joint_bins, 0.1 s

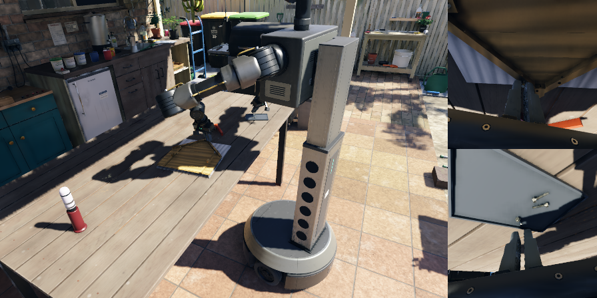R joints 62 44 -106 116 -50 -67 159, 468 -297 35, 56 -14 -82, 25 97 0, 7. L joints 63 43 -93 107 -56 -15 60, 440 190 47, 3 -34 -94, 100 9 0, 6. Torso joints 787. Base. Camera -474 1141 767, 56 -65 -51, -78 -63 -4

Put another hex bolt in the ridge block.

128 128 127 127 132 128 125 20 129 127 127 126 127 132 121 0 128 128 128 128
